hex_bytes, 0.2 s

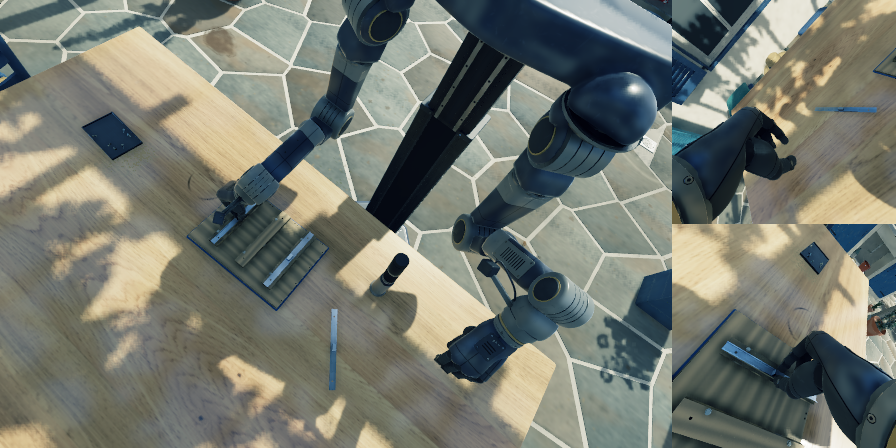R -124 870 421, 15 98 -11, -77 19 61, 0, tips 15 36 124, 16 55 126, 7 44 66, -10 42 59, -21 40 54. L 336 674 59, 0 100 0, 77 0 64, 11, tips 15 -29 125, 15 -65 125, 7 -44 74, -10 -41 66, -21 -39 59. Base. Camera 907, 15 89 42, 99 -17 0

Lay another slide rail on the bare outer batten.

7F381180E800800800FFF800800800800800800800800800800800800800800800800800800800800800E32800800800800800800800800800800800800800800800800800800
